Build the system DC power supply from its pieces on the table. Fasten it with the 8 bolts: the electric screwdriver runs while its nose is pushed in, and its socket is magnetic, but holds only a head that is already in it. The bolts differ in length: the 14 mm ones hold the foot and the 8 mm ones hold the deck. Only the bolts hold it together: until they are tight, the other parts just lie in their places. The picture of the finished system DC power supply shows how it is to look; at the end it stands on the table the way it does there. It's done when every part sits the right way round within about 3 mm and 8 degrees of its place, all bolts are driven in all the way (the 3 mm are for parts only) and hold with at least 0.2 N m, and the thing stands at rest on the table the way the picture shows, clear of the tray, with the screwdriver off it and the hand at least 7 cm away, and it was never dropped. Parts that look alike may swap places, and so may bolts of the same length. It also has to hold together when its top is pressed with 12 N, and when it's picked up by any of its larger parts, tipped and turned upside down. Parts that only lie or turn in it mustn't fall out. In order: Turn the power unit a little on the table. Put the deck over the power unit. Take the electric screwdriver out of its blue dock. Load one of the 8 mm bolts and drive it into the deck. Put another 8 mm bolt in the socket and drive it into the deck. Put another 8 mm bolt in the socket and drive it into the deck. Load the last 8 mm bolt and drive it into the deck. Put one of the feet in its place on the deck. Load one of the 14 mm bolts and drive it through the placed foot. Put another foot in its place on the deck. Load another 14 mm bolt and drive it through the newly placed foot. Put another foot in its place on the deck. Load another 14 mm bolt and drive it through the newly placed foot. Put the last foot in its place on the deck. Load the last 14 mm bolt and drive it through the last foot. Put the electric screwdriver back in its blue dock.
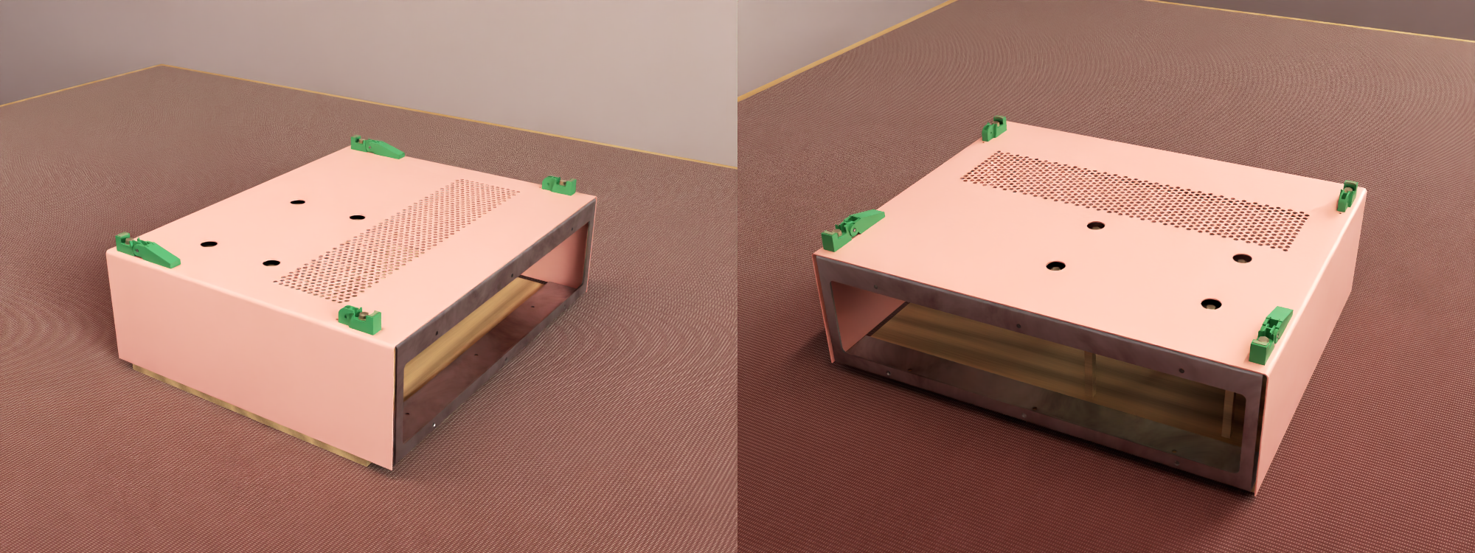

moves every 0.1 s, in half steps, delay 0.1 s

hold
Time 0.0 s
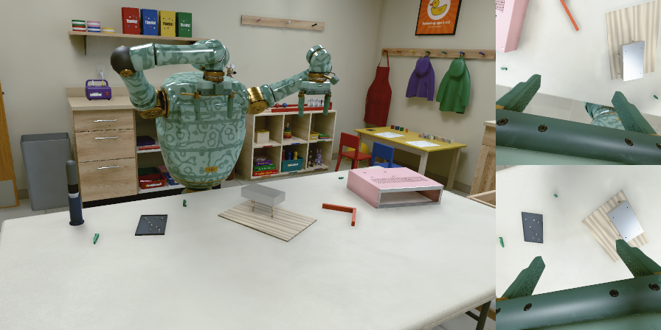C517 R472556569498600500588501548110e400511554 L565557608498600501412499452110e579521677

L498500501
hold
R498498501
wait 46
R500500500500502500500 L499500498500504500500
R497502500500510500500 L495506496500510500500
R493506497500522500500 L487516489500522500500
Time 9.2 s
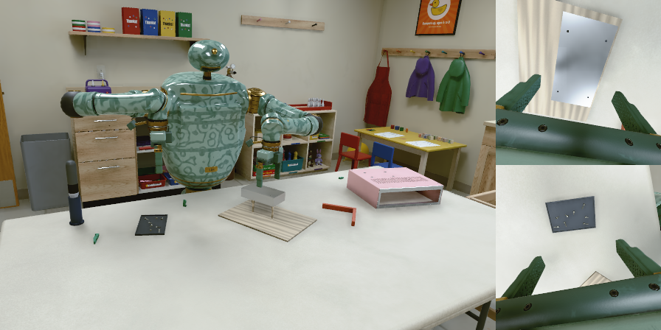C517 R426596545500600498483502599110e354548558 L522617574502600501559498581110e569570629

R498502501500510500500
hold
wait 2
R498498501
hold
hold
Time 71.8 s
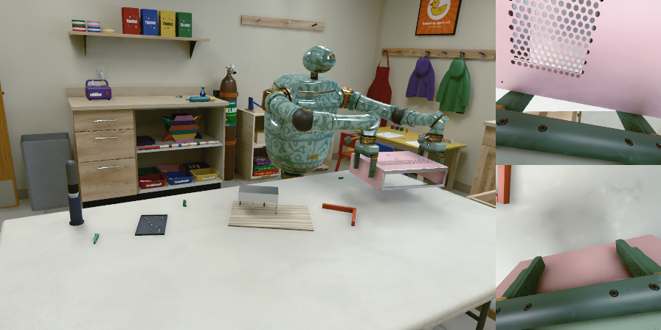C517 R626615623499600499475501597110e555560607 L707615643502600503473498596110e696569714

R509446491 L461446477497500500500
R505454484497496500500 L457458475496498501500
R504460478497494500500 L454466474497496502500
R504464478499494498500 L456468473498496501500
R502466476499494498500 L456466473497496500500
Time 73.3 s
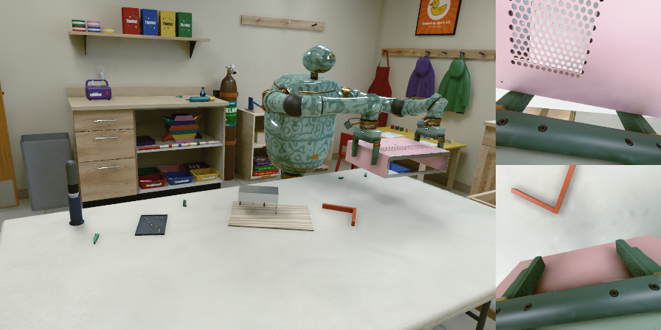C517 R617597599499600498462502593110e545546604 L694597629502600502461499592110e689557701

R497466482499494498500 L458466476498496501500
R500466480499492498500 L458468476498496501500
R499466481 L458468476498494501500
R500464483497494500500 L460468475498496501500
R500462483497494500500 L460464475497496500500
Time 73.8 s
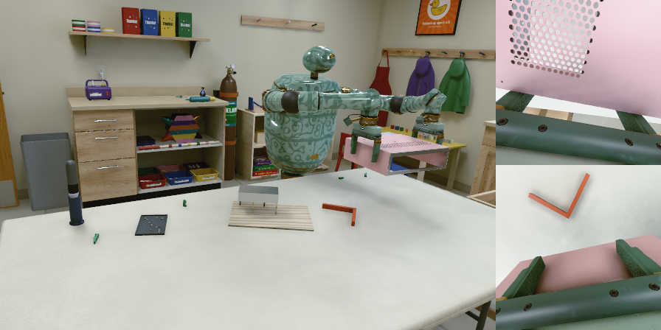C517 R613592591499600498458502591110e543543604 L689592624501600502457499590110e685553696

R500466480499492498500 L458466476498494501500
R499466481499492498500 L458466476498494501500
R498466484 L460468475
R501466487497494500500 L461468477498496501500
R503468490497494500500 L463470480498496501500
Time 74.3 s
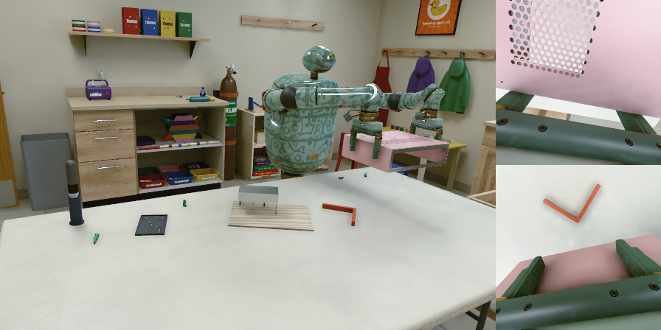C517 R610587583499600498454502589110e542539605 L685587620501600501453499588110e679549691

R506474495499494498500 L464474484498496501500
R511478505 L468478486
R511482512
hold
hold
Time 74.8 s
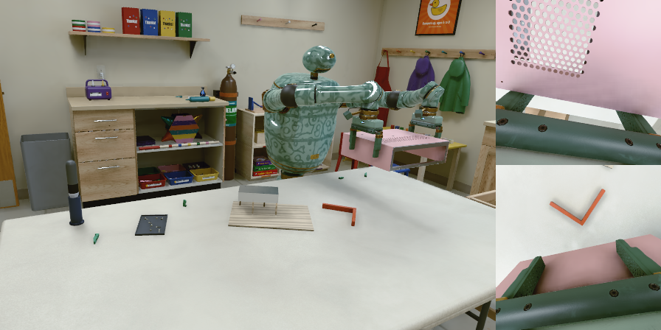C517 R609585580499600497453502588110e542538605 L683586618501600501452499588110e677548690

hold
R513484515 L474484494
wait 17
B500499498
B500498495
B500497493
B500496491
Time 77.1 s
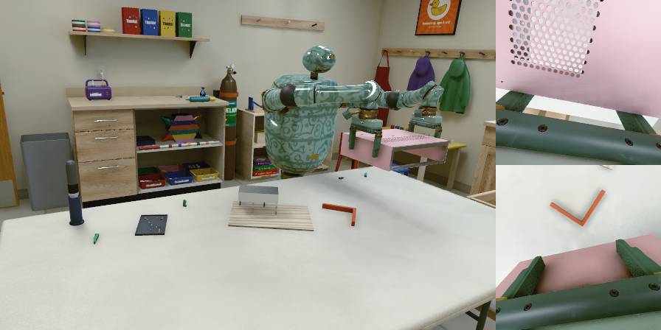C517 R607585579499600497453502588110e540538605 L682585617501600501452499588110e676548688

B501496490
B501495488
B500494486
B500494485
B501494484
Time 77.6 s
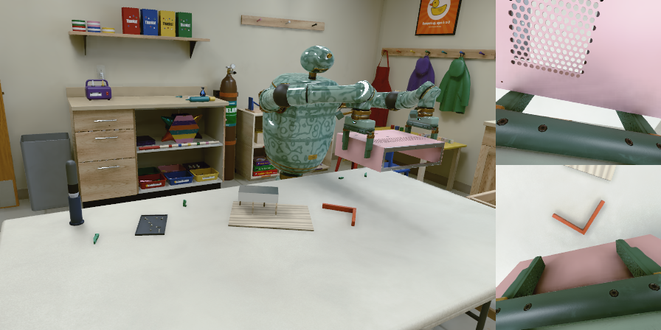C517 R598585576499600497457502590110e532538605 L674586610501600501456499590110e672548681

B501493483
B501492483
B500492483
B500493483
B501493483
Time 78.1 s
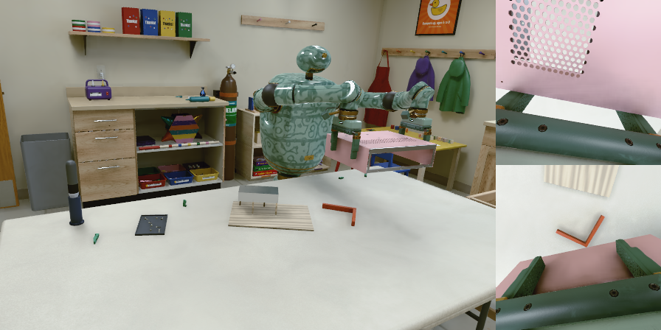C517 R585585572499600498463502593110e520538605 L663585601501600501462499592110e665548672

B501493483
R517486513 B500493484
B500494485
B501494486
B501495488
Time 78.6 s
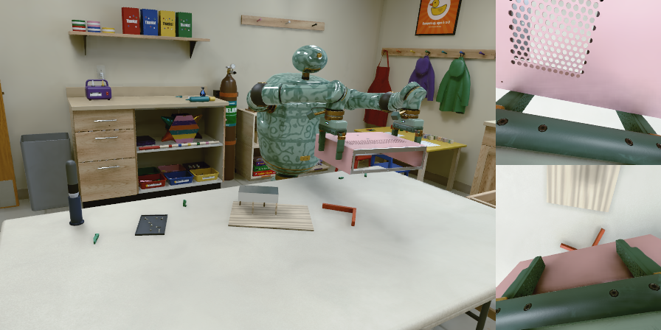C517 R573585569499600498468502595110e510538605 L652585594501600501467500594110e659548664

B500496490
B500496491
B500497493
B500498495
hold
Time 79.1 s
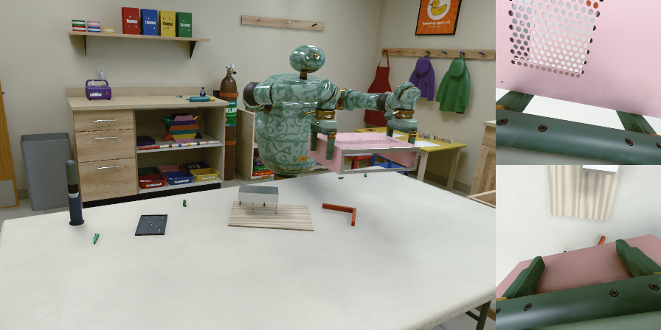C517 R566585567499600498472502596110e505538606 L646585589501600501470500596110e655548661

hold
B500499498
B501498496
B501498494
B500497492
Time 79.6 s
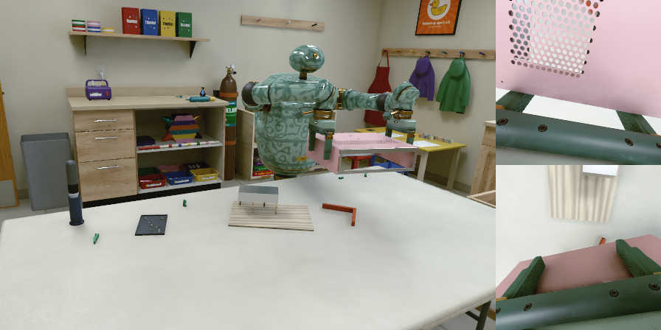C517 R564585567499600498473502596110e503538606 L644585588501600501471500596110e654548659

B500496489
B500495488
B501494486
B501493485
B500493484
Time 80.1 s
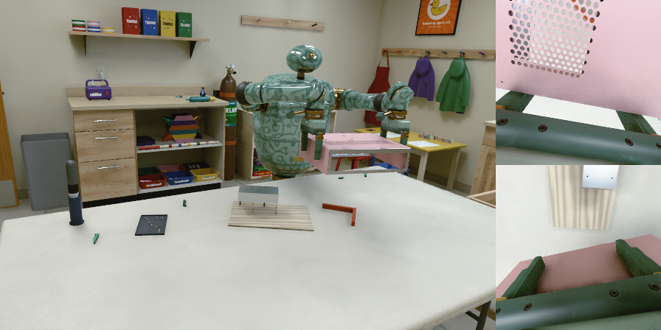C517 R555585565499600498477502597110e495538607 L636585583501600501476500597110e648548653

B500493484
B501493483
B501493482
B501493482
B500493483
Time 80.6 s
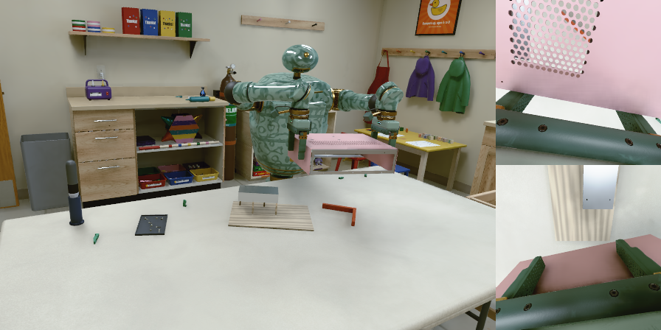C517 R541585564498600498483502599110e484538610 L623585577501600501482499598110e640548646

B500493483
B501493484
B501493485
B500494487
B500495488
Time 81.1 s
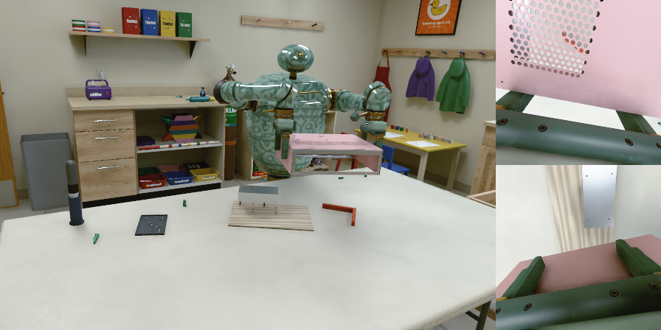C517 R528585564498600498489502599110e475538612 L611586571501600501488499599110e632548640

B500496490
B501497492
B501497493
B500498495
hold
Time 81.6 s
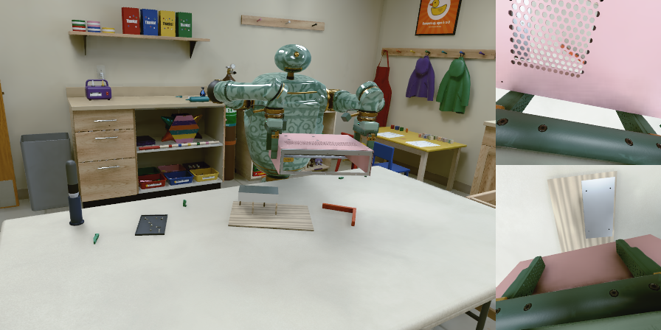C517 R521585564498600498492502600110e470538614 L604586569501600501491499600110e628548637

B500497492
B501491478
B501485464
L462486503500500500500 B501482459
L468484506 B501486467
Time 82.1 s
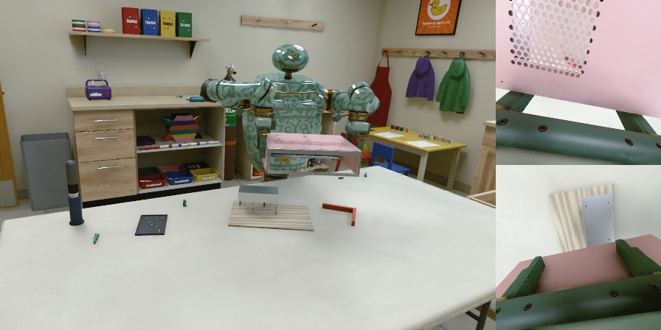C517 R505585565498600498500502600110e455538620 L588586563501600501498499600110e614548628

B501493483
hold
hold
hold
hold
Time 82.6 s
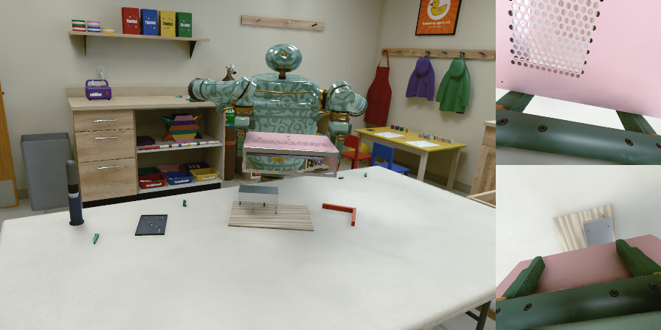C517 R496585566498600498504502600110e451538622 L579586561502600500503499600110e610548625

hold
hold
hold
hold
hold
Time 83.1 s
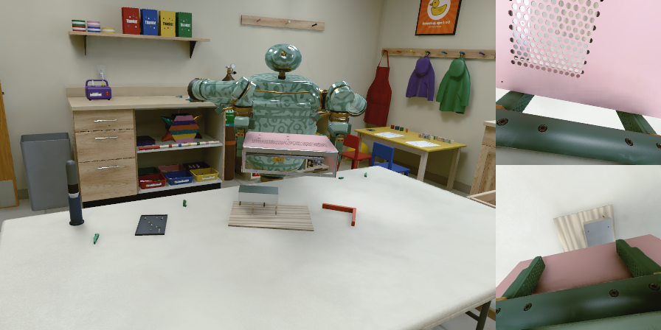C517 R495585566498600498504502600110e450538622 L578585561502600500503500600110e610548625

hold
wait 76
R521486509
R521490509 L474490509
R523496508 L473496510
R524506510 L471506511
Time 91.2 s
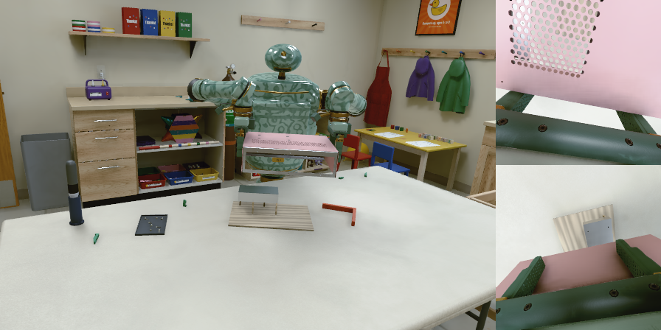C517 R495585566498600498504502600110e450539622 L578586561502600500503500600110e610548625

R525516511 L471518511
R524528512 L469530512
R525536511500498500500 L469536512501500502500
R527538513 L471540514
R526540516 L471540514
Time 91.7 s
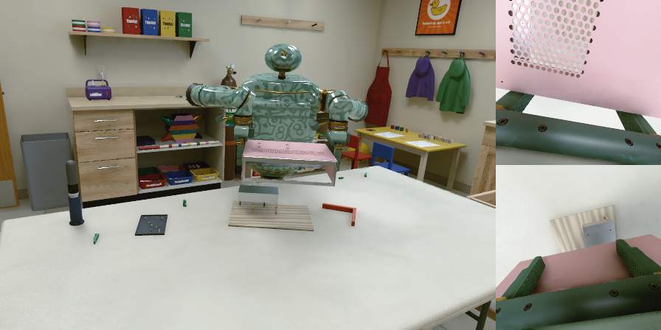C517 R496596567498600498504502600110e448545622 L579596562502600500503500600110e614555626

R525534514 L471536514
R525528511 L469528512501500502500
R525518511502498499500 L468518511
R525508511 L468506511
R524496510 L468496511
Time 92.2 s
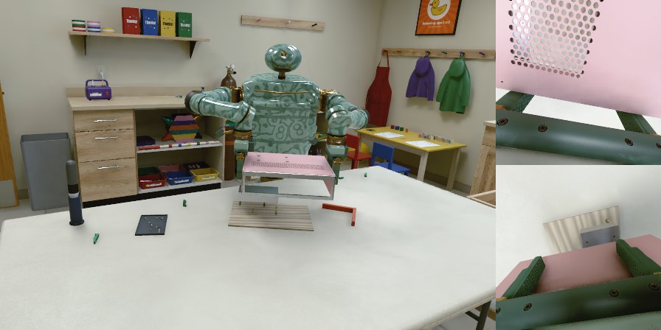C517 R496607568498600499505501600110e447551622 L579608563502600501503499600110e615561626

hold
hold
R526484506
L469484505e476502495
hold
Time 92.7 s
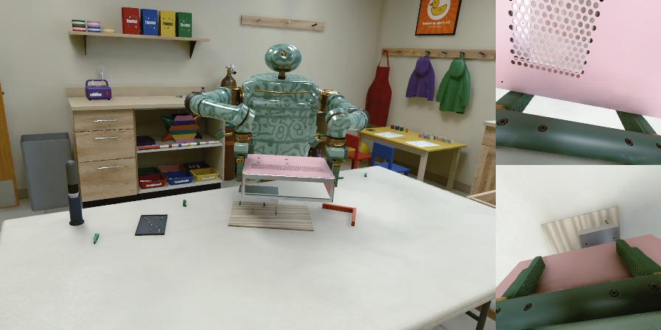C517 R496608569498600499505501600110e448552622 L579608563502600501503499600110e615562626

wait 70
R525484507
R523484508 L466486507
R520486508 L463488507
R516486505 L459488508
R512488506 L456488507
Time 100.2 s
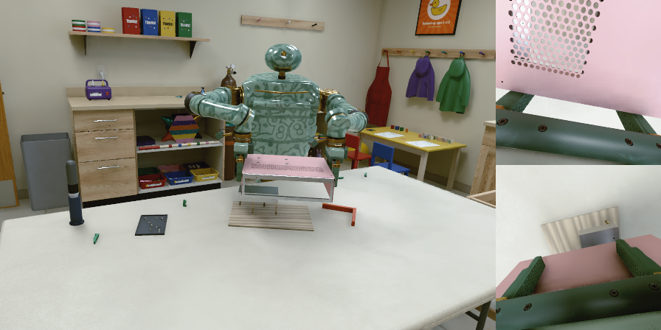C517 R495608569498600499505501600110e447552622 L578609563502600501503499600110e614563626

R507488507 L450490506
R505490506 L448490506
R502490506 L446490507
R502490506 L449490508501500502500
R503490508 L449492508
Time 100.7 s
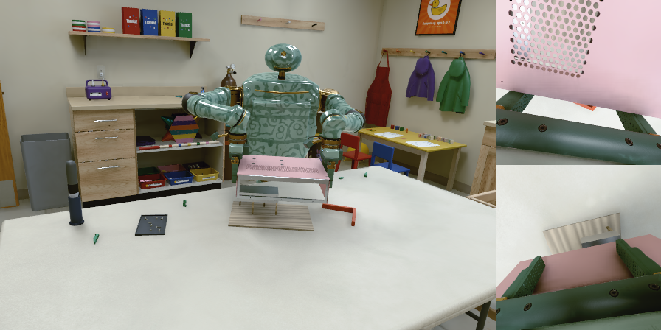C517 R490609569498600499505501600110e443552624 L573610563502600501503498600110e610563626

R502490506 L450492506
R502492506 L451494508
R505496506 L454496509
R509506506 L457506509
R515518504 L460518507
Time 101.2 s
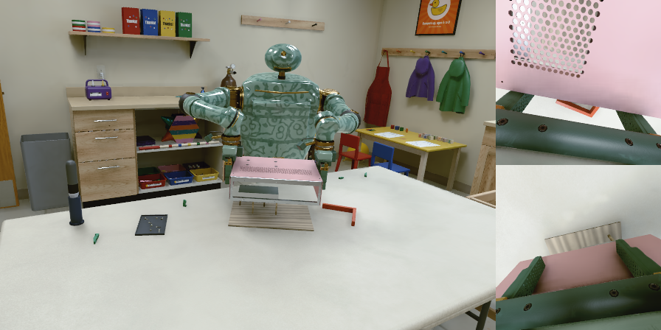C517 R485612569498600499505501600110e441554625 L568612563502600502504498600110e605565626

R520530503 L463530507
R524536505 L466538507
R526540506 L469542508
R529542506 L469542508
R528538504 L467538509
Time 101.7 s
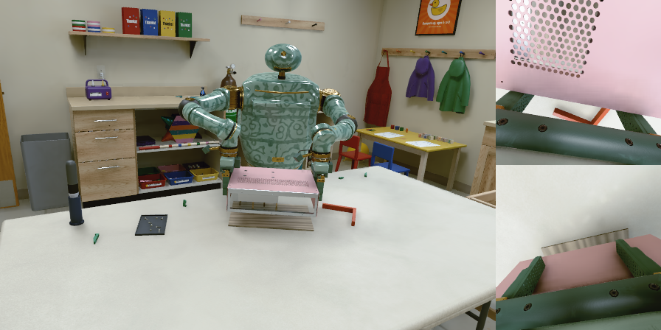C517 R484625569498600499505501600110e441561625 L567625563502600502504498600110e603571627

R528532504 L466532507
R528522504 L466522507
R531512505 L466514507
R531504505 L466506507
R531500505 L466500507
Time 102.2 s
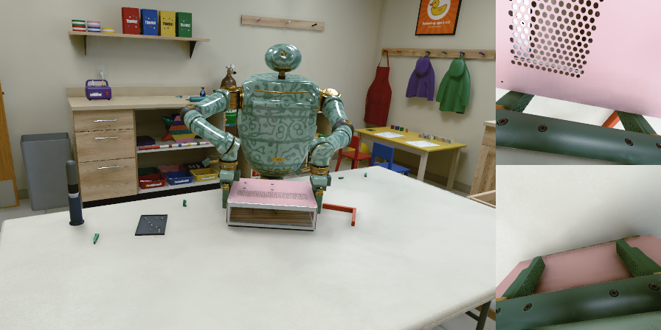C517 R484635569498600500505500600110e443566625 L567636563502600502504498600110e601576628

R530496503 L466496507
R530496503
L466498507
hold
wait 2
Re514510495 Le470524507
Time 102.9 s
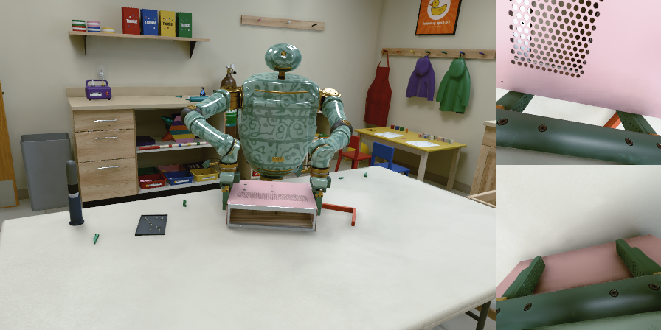C517 R484636569499600500505501600110e443567625 L567636563502600502504498600110e600576628

hold
hold
hold
hold
R524496505 L470498507
R516496505 L478498506
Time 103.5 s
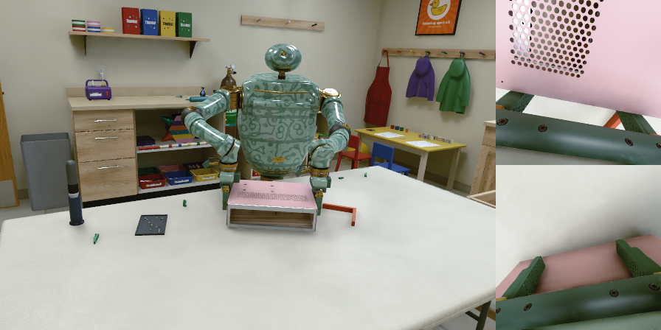C517 R484636569499600500505501600110e443568625 L567636563502600502504498600110e599579629

R511496505 L485498506
R508496504 L487498507
L489498505
R506496505
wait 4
R507496503 L489498505e491510504
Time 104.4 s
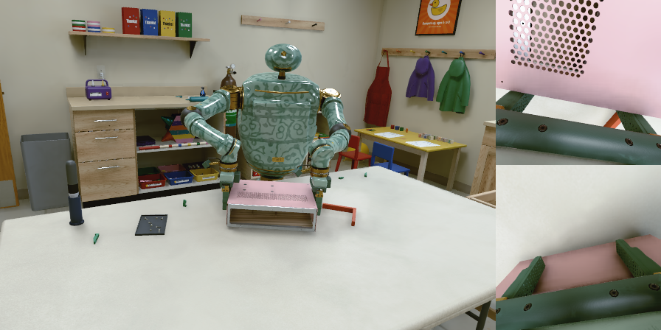C517 R484636569498600499505501600110e442568626 L567636564502600502503498600110e599579629

hold
hold
L489498505500500500500
hold
hold
R508496504500498500500
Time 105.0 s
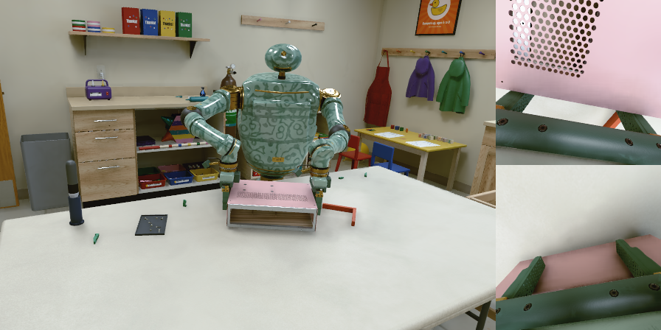C517 R484636569498600500504501600110e442568626 L567636564502600502503498600110e599580629

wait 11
L490498503
hold
hold
R510496503
R511496502 L491498501
hold
R512496499 L493498500
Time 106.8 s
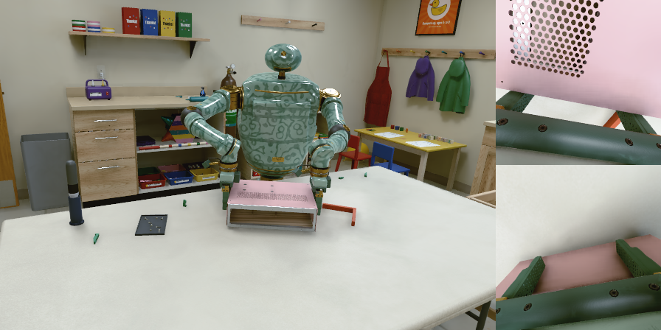C517 R484636569498600499505501600110e443568625 L567636564502600502503498600110e598580629

hold
R512496499
L494498499
hold
hold
L493498500
hold
hold
Re506508498 Le485510503
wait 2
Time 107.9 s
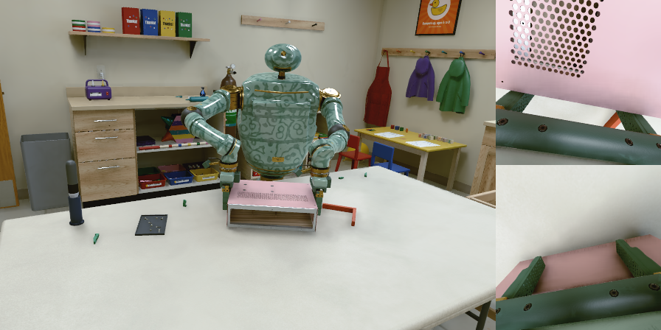C517 R484636569498600499505501600110e443569625 L567636563502600502503498600110e597581630

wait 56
R508496501 L494498502
R504496502 L498498501
R497496502 L506498501
R487496502 L514498499
R478492501 L520494500
R480482500 L518482501
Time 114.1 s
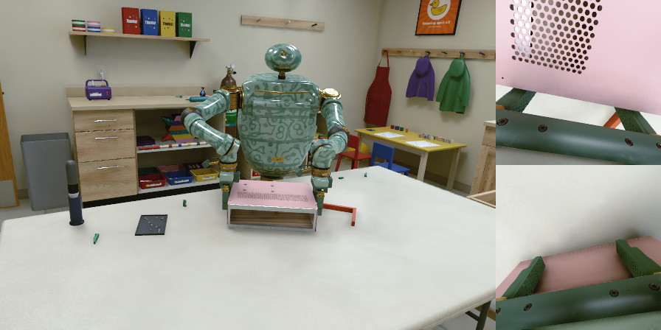C517 R483635569499600499504501600110e441568626 L569636563502600502503498600110e599582630

R486464501 L514468502
R494444499 L510450503
R503434498 L505436504
R513438501 L500432503
R524446502 L497434502
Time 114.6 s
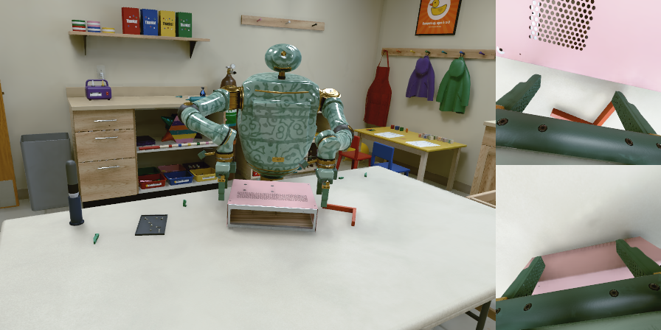C517 R481623568498600499504501600110e439561626 L572624564502600502503498600110e603578629

R537454500 L498432501
R547456500 L501438502
R553458501 L501450502
R552460500 L500466500
R543468501 L500484500
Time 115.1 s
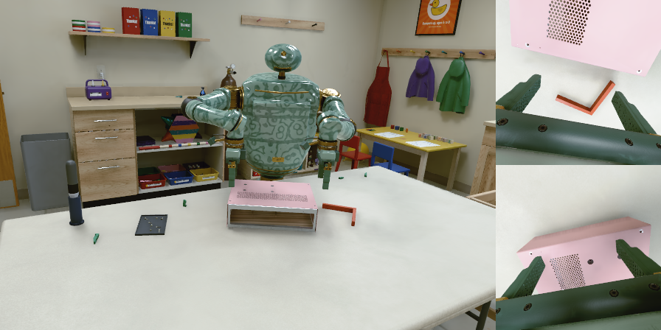C517 R492611569498600499504501600110e446556622 L572609564502600502503498600110e603572627

R531476502 L500494500
hold
hold
hold
hold
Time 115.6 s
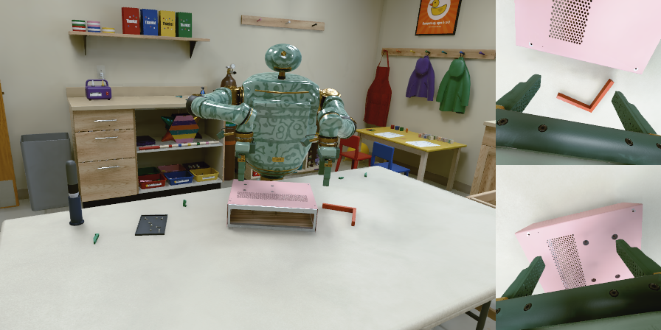C517 R497608568498600499504501600110e449554621 L572608563502600502503498600110e603571627

R501498502
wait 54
R503494500 L503490500
R503478500497500500500e505476504 L503476500e498470504
R502458503e507456510 L501458502e491446511
R501444504e512442513 L498442504497500500500e482430516
